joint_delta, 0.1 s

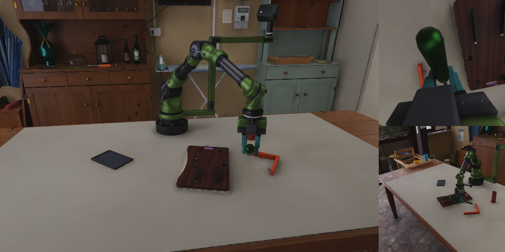R joints -28 44 -2 72 -18 75 29, 471 245 93, 1 2 -100, -40 -92 -3, 33. Camera 1257 -93 507, -92 14 -36, 15 99 0

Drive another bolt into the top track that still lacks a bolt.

R491504490502525476570467
